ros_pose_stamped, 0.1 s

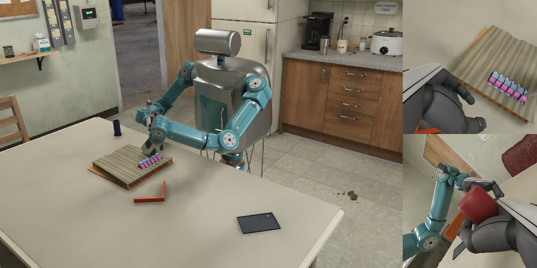R 385 -53 230, -50 87 0, 87 50 -6, 0, tips 35 65 102, 20 39 66, 5 39 65. L 510 35 178, -66 -34 -68, -74 44 50, 14, tips 15 -26 124, 15 -68 125, 7 -44 74. Base. Camera 1226 1206 899, -58 -69 -43, -76 65 -3
right_pose: {position: {x: 0.3855, y: -0.0535, z: 0.2301}, orientation: {x: -0.371, y: -0.601, z: -0.337, w: 0.622}}
right_gripper: {position: 0.0000}
right_thumb: {thumb_x: 0.0349, thumb_y: 0.0648, thumb_z: 0.1023}
right_index: {index_x: 0.0200, index_y: 0.0390, index_z: 0.0660}
right_middle: {middle_x: 0.0055, middle_y: 0.0390, middle_z: 0.0654}
left_pose: {position: {x: 0.5104, y: 0.0348, z: 0.1784}, orientation: {x: 0.527, y: -0.749, z: -0.056, w: 0.399}}
left_gripper: {position: 0.0144}
left_thumb: {thumb_x: 0.0150, thumb_y: -0.0262, thumb_z: 0.1243}
left_index: {index_x: 0.0151, index_y: -0.0677, index_z: 0.1249}
left_middle: {middle_x: 0.0065, middle_y: -0.0436, middle_z: 0.0740}
base: {forward: 0.0000, left: 0.0000, turn_left: 0.000}

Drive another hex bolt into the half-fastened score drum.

right_pose: {position: {x: 0.3854, y: -0.0535, z: 0.2306}, orientation: {x: -0.372, y: -0.602, z: -0.337, w: 0.621}}
right_thumb: {thumb_x: 0.0343, thumb_y: 0.0661, thumb_z: 0.1017}
right_index: {index_x: 0.0213, index_y: 0.0481, index_z: 0.0578}
right_middle: {middle_x: 0.0056, middle_y: 0.0468, middle_z: 0.0580}
left_pose: {position: {x: 0.5103, y: 0.0348, z: 0.1785}, orientation: {x: 0.527, y: -0.749, z: -0.056, w: 0.399}}
left_gripper: {position: 0.0142}
left_thumb: {thumb_x: 0.0152, thumb_y: -0.0267, thumb_z: 0.1243}
left_index: {index_x: 0.0151, index_y: -0.0676, index_z: 0.1249}
left_middle: {middle_x: 0.0065, middle_y: -0.0436, middle_z: 0.0741}
base: {forward: 0.0000, left: 0.0002, turn_left: 0.000}
